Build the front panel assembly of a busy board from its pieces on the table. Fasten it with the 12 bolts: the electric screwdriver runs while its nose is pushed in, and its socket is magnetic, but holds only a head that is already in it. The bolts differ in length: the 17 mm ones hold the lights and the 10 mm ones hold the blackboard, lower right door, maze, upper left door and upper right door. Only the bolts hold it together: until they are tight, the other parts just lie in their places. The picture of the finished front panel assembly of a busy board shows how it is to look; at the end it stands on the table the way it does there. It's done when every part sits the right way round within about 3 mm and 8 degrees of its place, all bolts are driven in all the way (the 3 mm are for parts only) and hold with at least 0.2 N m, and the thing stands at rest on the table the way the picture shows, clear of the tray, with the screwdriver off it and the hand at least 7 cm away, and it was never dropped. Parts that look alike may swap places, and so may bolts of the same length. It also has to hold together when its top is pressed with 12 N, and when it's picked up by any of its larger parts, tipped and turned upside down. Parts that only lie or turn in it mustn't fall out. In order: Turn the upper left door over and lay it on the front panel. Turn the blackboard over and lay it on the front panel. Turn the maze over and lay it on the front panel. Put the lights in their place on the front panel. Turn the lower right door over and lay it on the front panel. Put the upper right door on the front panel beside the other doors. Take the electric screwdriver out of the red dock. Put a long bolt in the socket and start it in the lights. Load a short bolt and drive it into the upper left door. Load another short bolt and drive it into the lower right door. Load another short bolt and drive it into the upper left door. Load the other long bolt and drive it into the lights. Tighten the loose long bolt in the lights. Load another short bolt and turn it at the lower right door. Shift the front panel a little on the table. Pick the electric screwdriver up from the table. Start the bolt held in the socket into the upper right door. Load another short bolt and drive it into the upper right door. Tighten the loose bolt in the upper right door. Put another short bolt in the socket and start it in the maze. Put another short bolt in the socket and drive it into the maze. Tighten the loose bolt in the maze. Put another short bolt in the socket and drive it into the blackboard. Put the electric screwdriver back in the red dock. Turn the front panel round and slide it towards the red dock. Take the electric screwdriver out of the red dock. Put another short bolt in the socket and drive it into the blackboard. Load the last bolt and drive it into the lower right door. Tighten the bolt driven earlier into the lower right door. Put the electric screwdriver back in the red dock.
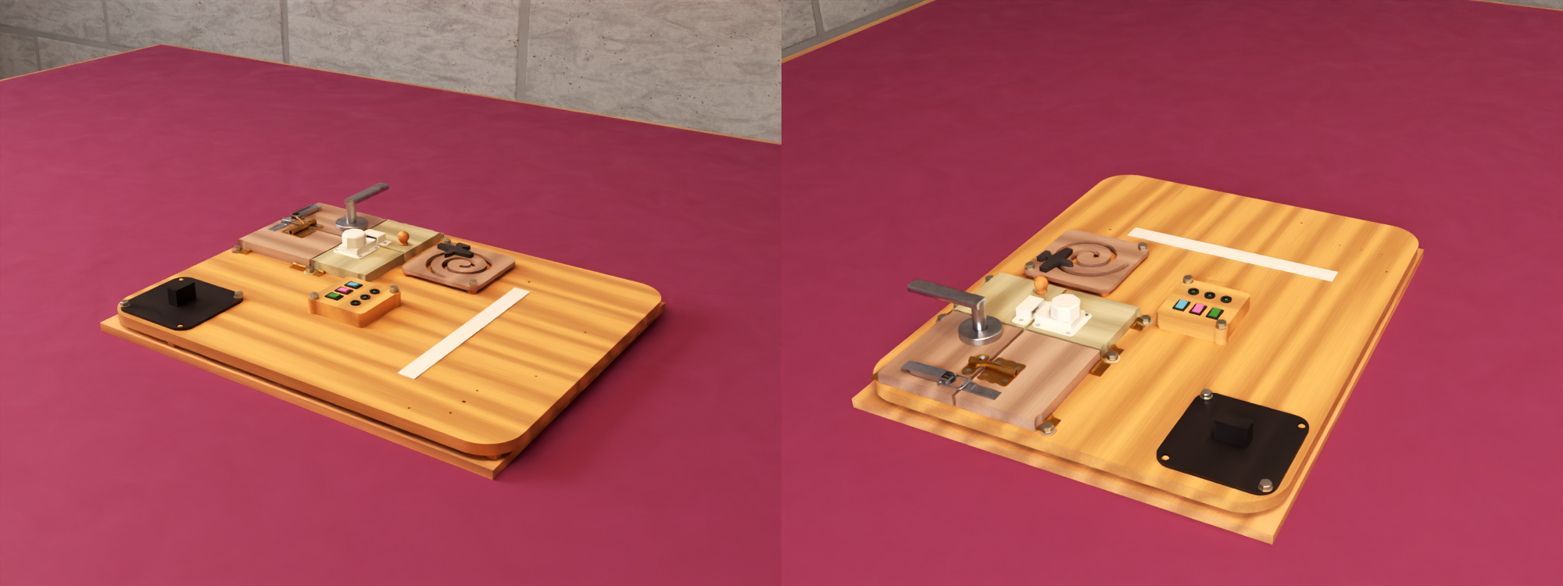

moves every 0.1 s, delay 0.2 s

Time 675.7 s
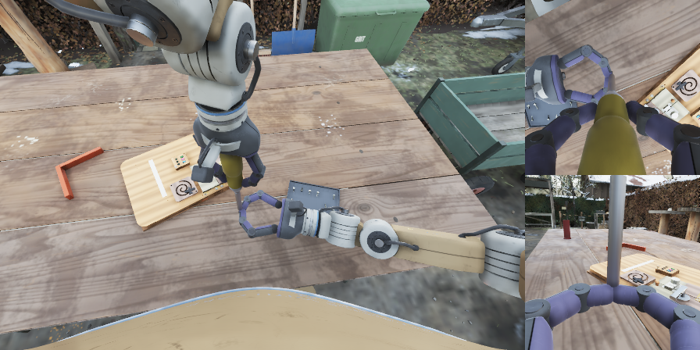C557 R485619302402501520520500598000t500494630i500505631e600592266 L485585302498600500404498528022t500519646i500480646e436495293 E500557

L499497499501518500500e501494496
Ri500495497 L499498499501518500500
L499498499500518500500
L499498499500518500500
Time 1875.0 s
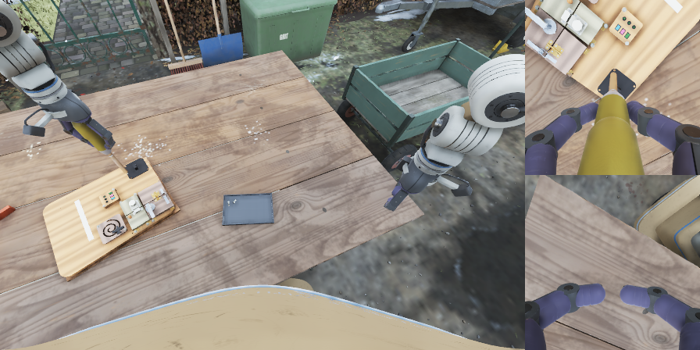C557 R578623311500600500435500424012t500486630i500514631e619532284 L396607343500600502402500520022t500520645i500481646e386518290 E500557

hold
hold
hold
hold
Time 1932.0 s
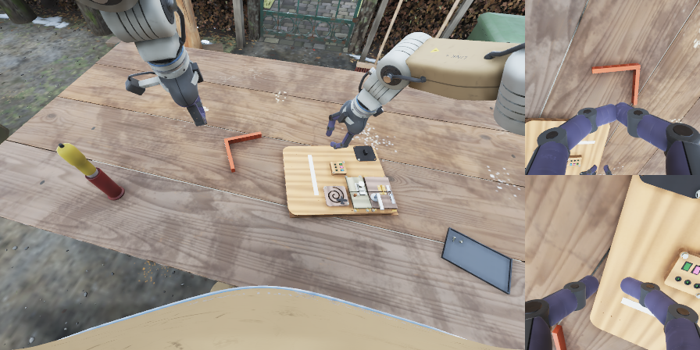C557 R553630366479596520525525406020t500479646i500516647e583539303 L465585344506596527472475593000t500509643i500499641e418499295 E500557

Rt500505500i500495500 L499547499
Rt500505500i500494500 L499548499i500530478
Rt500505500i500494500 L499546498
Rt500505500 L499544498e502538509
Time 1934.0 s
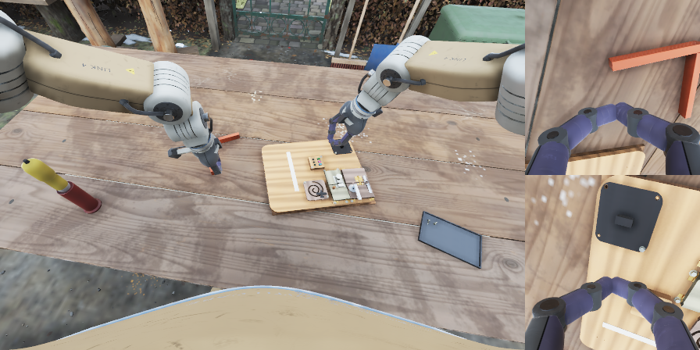C557 R553631367480596521525526407000t500494645i500504646e583539303 L467631344507596528474474593000t500508643i500499641e422531305 E500557

B497487460
B498493479
hold
hold
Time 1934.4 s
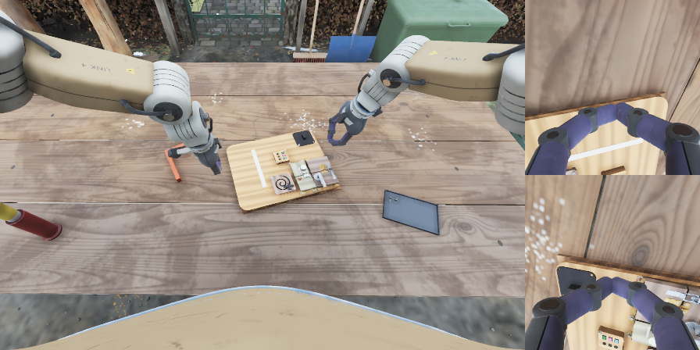C557 R552631367479595521525526407000t500494645i500504646e581539304 L466631344506596528475474593000t500508643i500499641e419531305 E500557

hold
hold
hold
hold
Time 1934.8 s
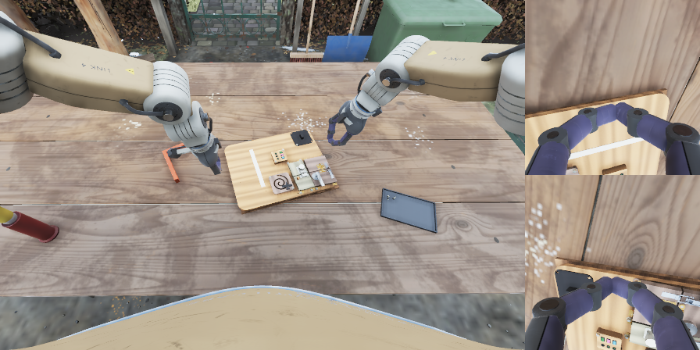C557 R553631367479596521525526407000t500494645i500504646e583539303 L466631344507596528474474593000t500508643i500499641e422531305 E500557

hold
hold
hold
hold
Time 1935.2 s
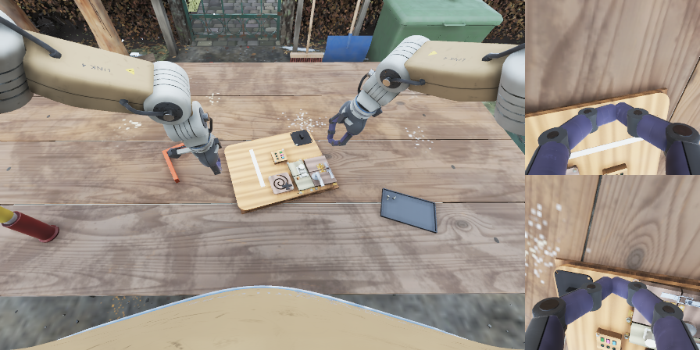C557 R553631367479596521525526407000t500494645i500504646e583539303 L466631344507596528474474593000t500508643i500499641e422531305 E500557

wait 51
R500501499 L500502499
R500505499 L500506499
R499509499500499500500 L500510499
R499511500 L501512500
R499513500500499500500 L502513499
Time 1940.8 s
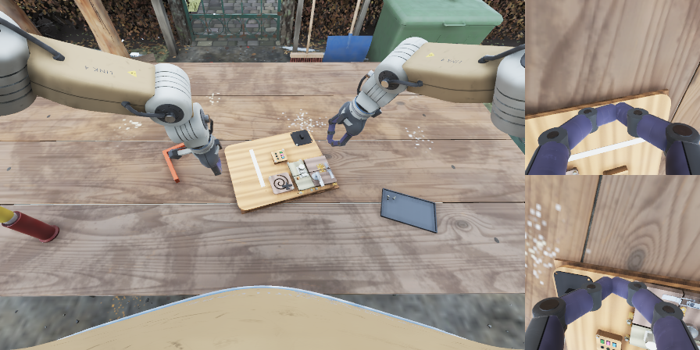C557 R553632367479596521525526407000t500494645i500504646e582540303 L467632344507596528474474593000t500508643i500499641e422532306 E500557

R499514500 L502514499
R498515498 L502515499e503520499
R496515497 L503515500
R496512497 L503513500501500500500
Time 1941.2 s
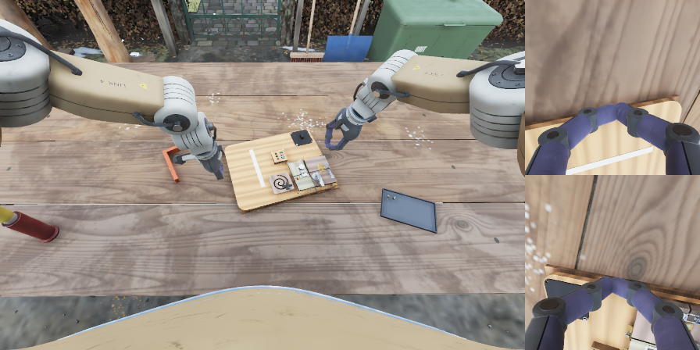C557 R552638368479596520527526407000t500494645i500504646e577546303 L467638344507596528475474593000t500508643i500499641e424537306 E500557

R496508496 L504509499
R495502496 L505503500
R495499496 L505499500
R494498495 L505498500
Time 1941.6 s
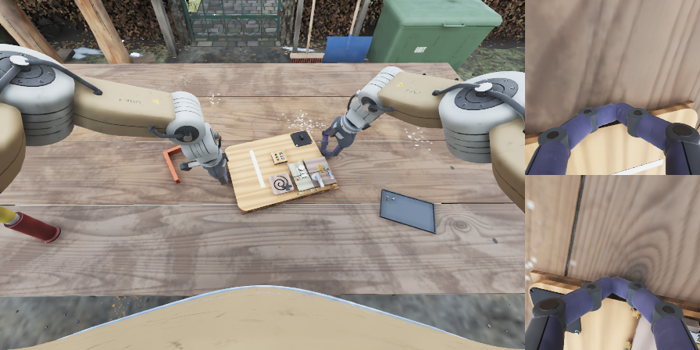C557 R551646368479596520527526407000t500494645i500504646e573552303 L469646345507596528475474593000t500508643i500499641e426544305 E500557

R494498496 L505499501
R494498495 L505499500
R492498495 L504498500
R491498495 L505498500
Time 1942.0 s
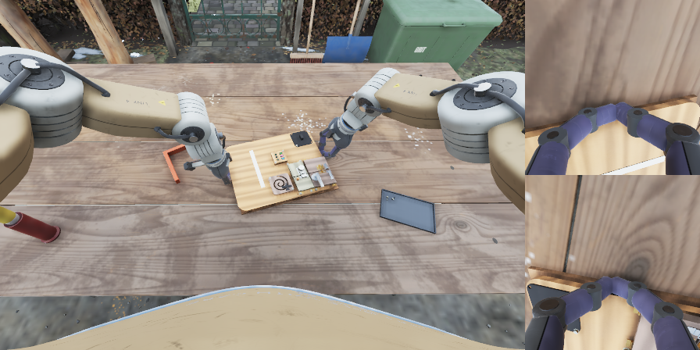C557 R549646367479596521527526407000t500494645i500504646e572552303 L471646345507596529475474593000t500508643i500499641e428545305 E500557

R490498494 L506498500
hold
hold
hold
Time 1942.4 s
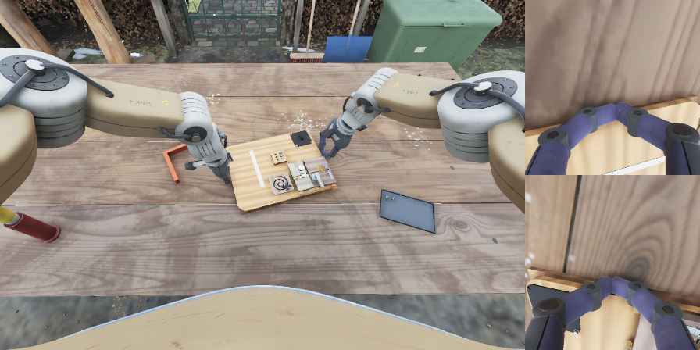C557 R549646367480596521526526407000t500494645i500503646e572551303 L471646346505596528475474593000t500508643i500499641e429545305 E500557

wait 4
L506498501
R491498492 L505498501500502499500
R490499489500500502500 L505498502500503499500t500477486
R490498486499503502500 L504498502501504499500
R489498482499504502500 L502498503501506499500
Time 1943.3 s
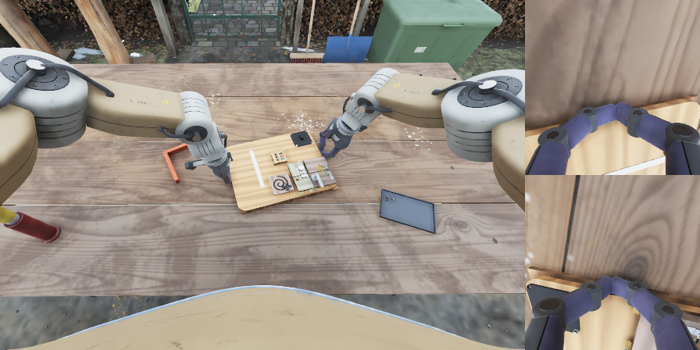C557 R549646367481596522526526407000t500494645i500503646e573551303 L471646346505596528476474594000t500508643i500499641e429545305 E500557

R488498478499506502500 L501498505500508498500
R487498474499507502500 L500498506500510498500
R486498471499509502500 L500498507501511498500e495505499
R485498469499510503500 L500498507501512499500
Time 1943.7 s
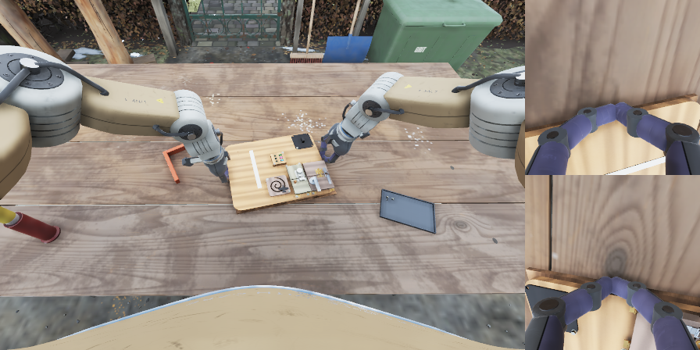C557 R549646361484596524517527405000t500494645i500503646e580549302 L469646347508596527484474595000t500508643i500499641e427545305 E500557

R485498469499510503500 L501498506500512498500
R485498470499510503500 L502498506500513498500
R484498470499510503500 L503498507500513498500
R483498470499510503500 L503498506500513499500
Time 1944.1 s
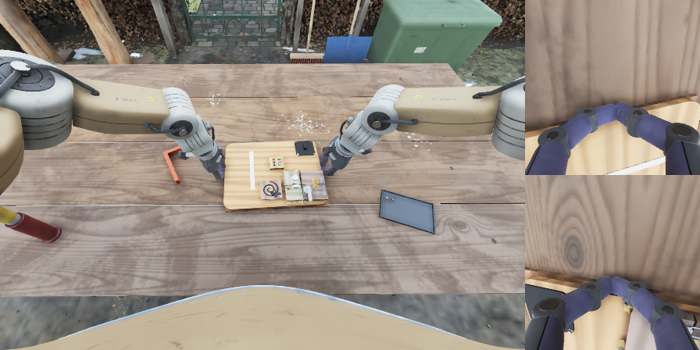C557 R547647350488596527501527404000t500494645i500503646e588548300 L467647350512596526499474597000t500508643i500499641e424546305 E500557

R482498470499510503500 L504498505500513499500
R482497471499510502500 L505498504500513498500
R482497471500511502500 L506498504500513498500e502508500
R481498471500511503500e491506502 L506498503500513498500
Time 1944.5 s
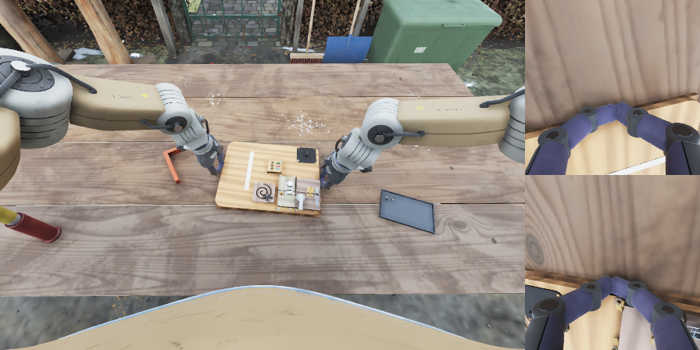C557 R544647339492596528485527405000t500494645i500503646e592550299 L465647354516596523516475595000t500508643i500499641e423545305 E500557

R481498472500511503500 L507498502500513498500
R481497473500511502500 L508498502500513499500
R481497473499512502500 L509498501500514499500e509509499
R480497473500511502500 L509498500500513499500
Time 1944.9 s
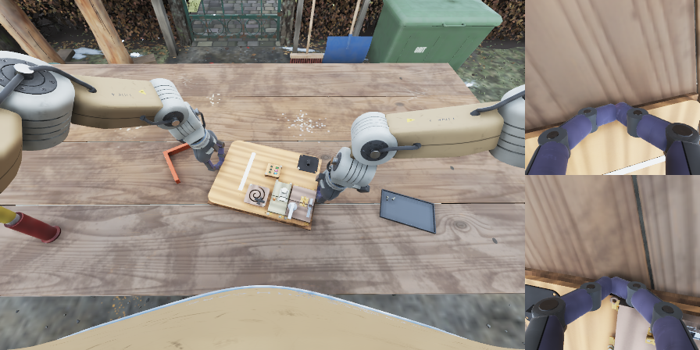C557 R540647327497595530469527409000t500494645i500503646e590551299 L465646357521596520532474591000t500508643i500499641e423546305 E500557

R479497474500511502500 L509498500500513498500
R478497475500512502500e473504503 L509498500500514499500
R478496475501512502500e468499504 L510498499500514499500e516509498
R479497475501512502500e466496504 L510498497499513499500
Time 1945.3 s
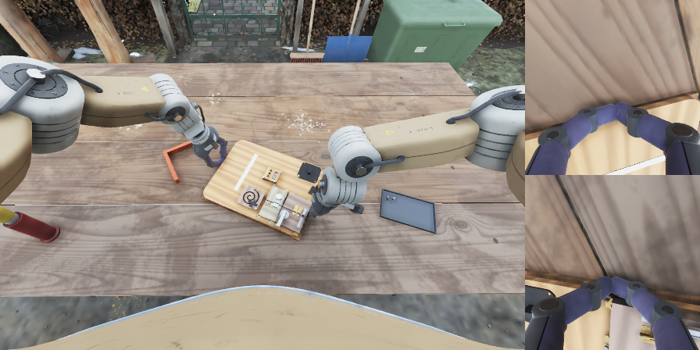C557 R535646317502596529454527415000t500494645i500503646e582554301 L466646359524596516547474584000t500508643i500499641e426547305 E500557

R480497478501511502500e466495503 L510499496499512499500
R481497480501510501500e466494502 L510499497500512499500
R484497483501509501500e471494500 L510499496500510499500
R486497486500508501500 L509499496499509499500
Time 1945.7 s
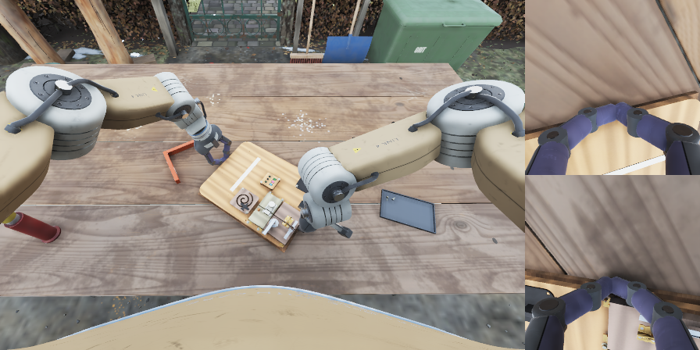C557 R529646306506595529440527424000t500494645i500503646e568554302 L468646360526596512561474575000t500508643i500499641e431550304 E500557

R488497489500506501500e482495499 L508499495499507499500
R492497493501504501500 L506499495500505499500
R494497496e493495500
L504498494
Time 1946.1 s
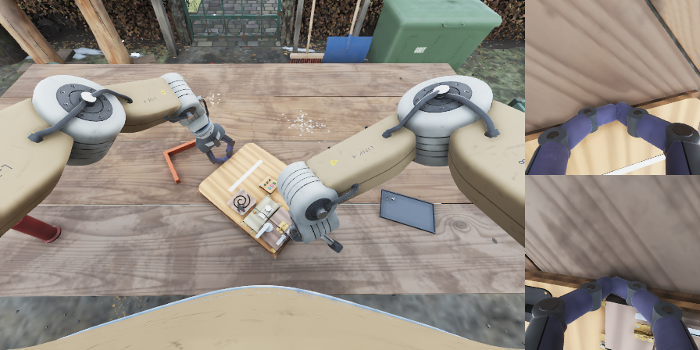C557 R525646301510595528433527431000t500494645i500503646e558552302 L469646361528596509568474568000t500508643i500499641e436553303 E500557

R497498500
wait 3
R498498500
R499498499e500496502 L502498496
R501497497 L500498498
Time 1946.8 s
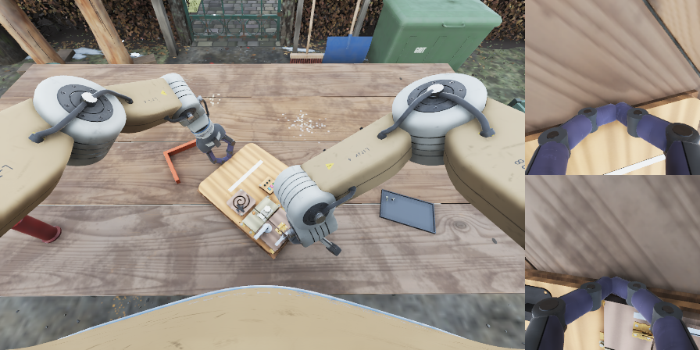C557 R524646300510595528432527432000t500494645i500503646e555552302 L470646361528596509569474568000t500508643i500499641e437553303 E500557

R505497494e500492502 L496497501
R508496492t500527482i500461468 L493495504t500479488i500527482
R508493491t500519489i500471480e500489502 L493492504t500483491i500522487
R507489493t500504497i500493494e499484502 L494487503t500486493i500519490
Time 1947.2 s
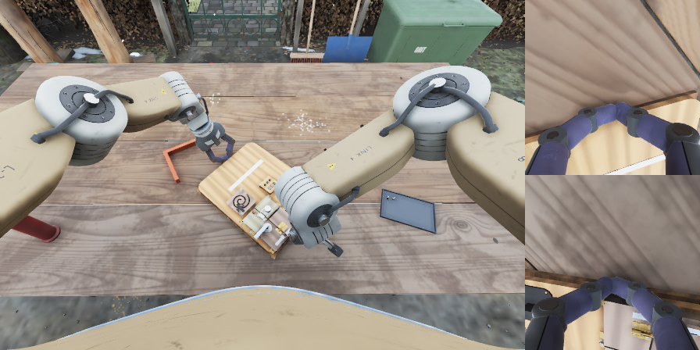C557 R525645299509595529432527432000t500494645i500503646e555549302 L469646361529595508569474567000t500508643i500499641e438553303 E500557

R505484495t500489501i500513500e497478502 L495482502t500492496i500510495
R503479496t500493501i500509500e496474502 L496478501t500503501i500494502
R503477496t500483501i500519501 L497476499t500516502i500478504
R503479496t500493501i500509501e498475500 L498476499t500510502i500483504
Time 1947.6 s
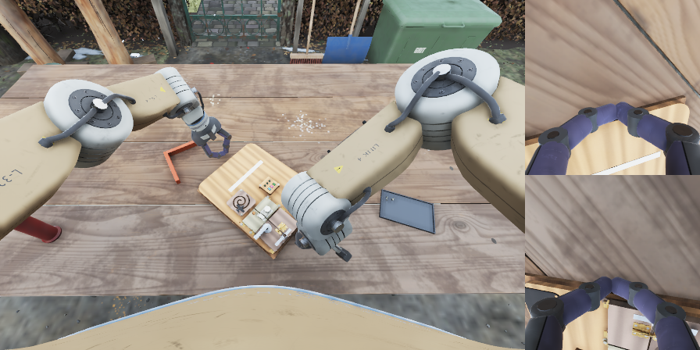C557 R527643297509595529432527432000t500493645i500505646e553544303 L467643364529595508569474567000t500509644i500499642e438553303 E500557

R502484497t500488500i500514500 L498482498t500515502i500479503e498492502
R501489498i500509500 L499488498i500488501
R502494498t500494500 L499495497
hold
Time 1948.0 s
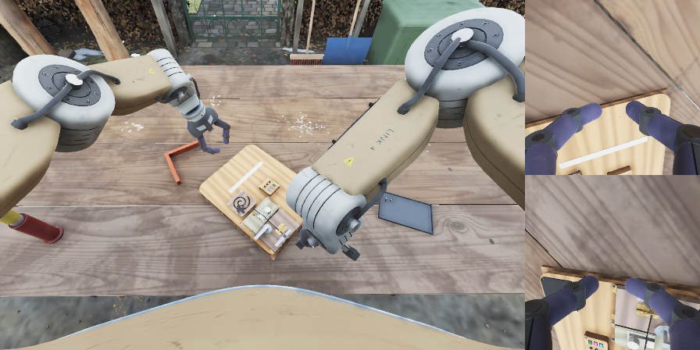C557 R529636296509595529432527432025t500479646i500520646e551535303 L466636365529595508569473567022t500521646i500482646e435547305 E500557

hold
hold
R500499499 L500498497
hold
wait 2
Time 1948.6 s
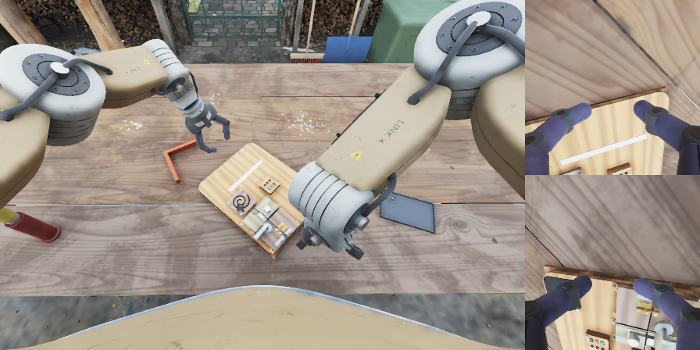C557 R529632295509595529432527432039t500472646i500528646e552532303 L466632365529595508569474567040t500529647i500472647e434544305 E500557

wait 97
R501499502499499500500t500502500i500498500 L500498494500498500500t500499500i500501500
R502499508499495500500t500506499i500492499 L502498489499494501500
R505498517498490501500t500513496i500482495 L505499480498487503500t500497499i500503499
R510499528496483501500t500522492i500469488 L508499469498479504500t500487496i500517495
R514499537496477500500t500521492i500472487e554492502 L511498461499472504500t500479492i500529489
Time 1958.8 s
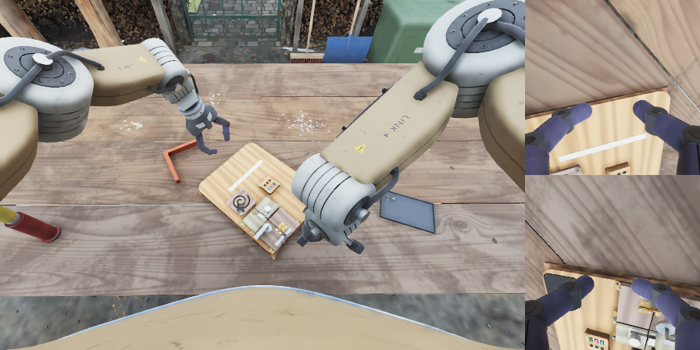C557 R529632298508596528436526428031t500476646i500524646e554532304 L466632363527596509565475572038t500528646i500473647e432543306 E500557

R516498542497474501500t500517493i500477489 L513498457500468504500t500472488i500538481
R516498545498472502500t500508498i500490497 L513498454501465502500t500481493i500526488
R517500546500471502500t500508498e545503493 L513500453503464501500t500483493i500522489
R516498547502471503500t500511496i500487495e539507492 L513498456504466499500t500487495i500516493
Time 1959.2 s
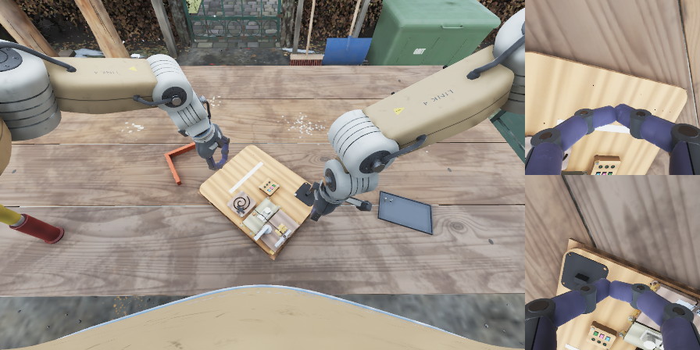C557 R535635314498597523463521409000t500492640i500503639e574532305 L470635347516597518530478593000t500508640i500497638e421542306 E500557

R516498546504471503500t500520490i500476485e532511492 L512499459505469498500t500481490i500524486e514508502
R515499544505472503500t500516492i500480489 L509499465505474498500t500484492i500520489
R514498541506474502500t500521488i500473483e514509495 L507499475504482498500t500479489i500525484
R511498534507479501500t500517491i500478488 L504499485502489498500t500478488i500527482e514498501
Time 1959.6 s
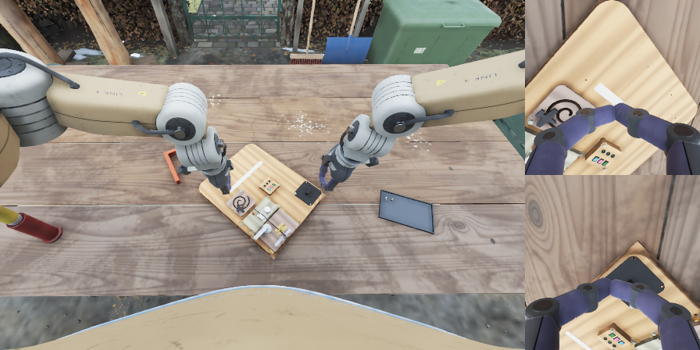C557 R541633334485597522503522403000t500493642i500503641e591532301 L475633329506595530483471594000t500508642i500497640e421544305 E500557

R507499522505486501500t500521488i500473482e505510498 L500499493t500478487i500528481
R503498513504491501500t500523486i500471480 L500498497t500477487i500529481
R501500503i500470479 Lt500477486
R500499500t500523486 Li500529480
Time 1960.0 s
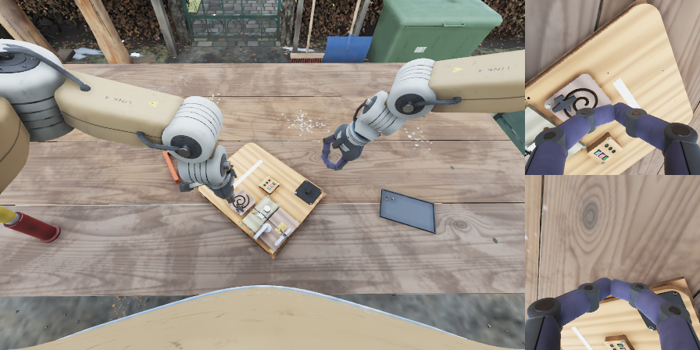C557 R546632347477595523528529409000t500493643i500503641e595533299 L476631324504594534470469590000t500507643i500497641e426542306 E500557

Lt500477485i500530479
hold
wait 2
B499495508
B499486523
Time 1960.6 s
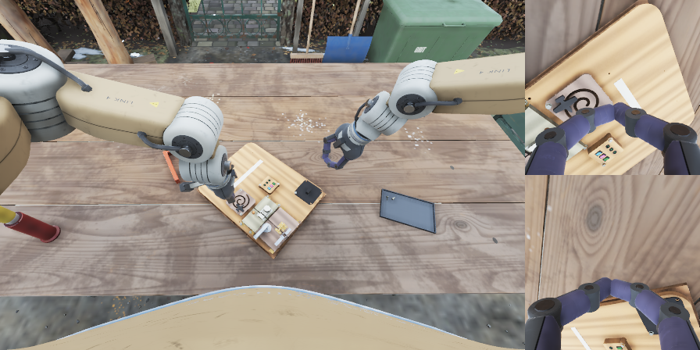C557 R546632348476594524530531410000t500493643i500503641e596534299 L476632324504594534470469590000t500507643i500497641e426542306 E500557

B498477540
B498469554
B498465560
B498466558
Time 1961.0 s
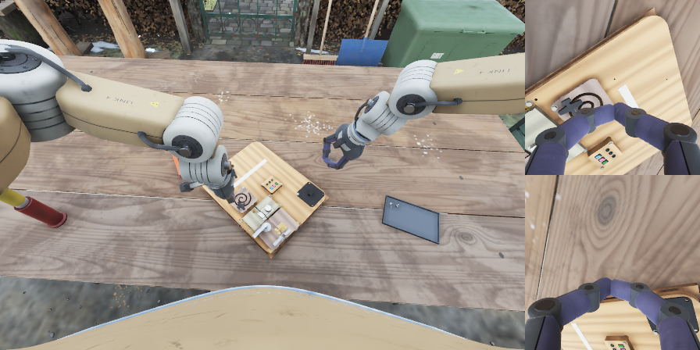C557 R546632348477594524530531410000t500493643i500503641e596534299 L476632324504594534470469590000t500507643i500497641e427542306 E500557

B498471550
B498480535
B498490518
B498492514
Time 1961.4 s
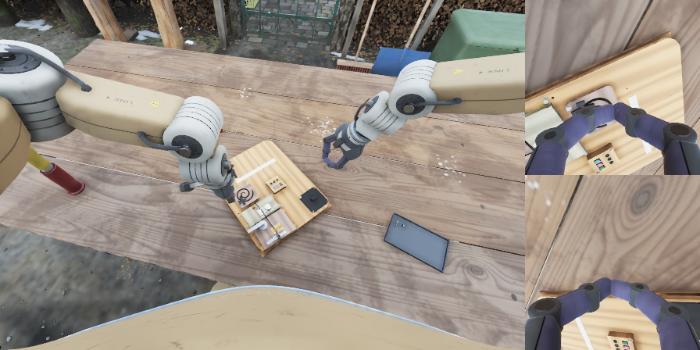C557 R545632348476594524530531410000t500493643i500503641e595534298 L476631324503594534470469590000t500507643i500497641e425542307 E500557

B495486524
B492477541
B490471553
B489467560
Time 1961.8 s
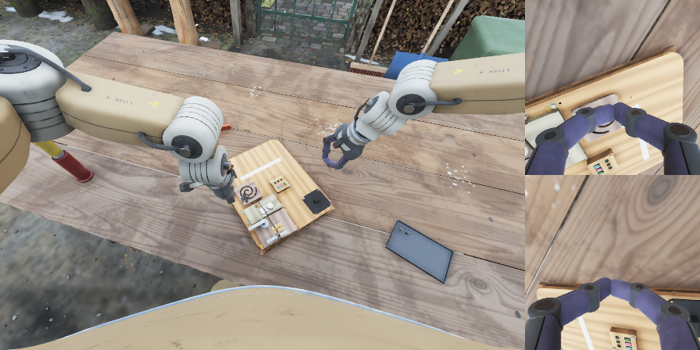C557 R546632348477594524530530410000t500493643i500503641e596534298 L477632324504594533470469590000t500507643i500497641e427542307 E500557

B489468557
B490473548
B493482534
B497492516
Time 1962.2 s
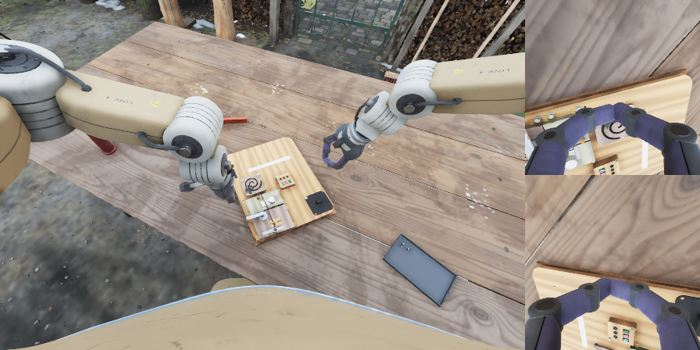C557 R546632348476594524530531410000t500493643i500503641e595534298 L476631324504594534470469590000t500507643i500497641e426542308 E500557

hold
hold
hold
hold
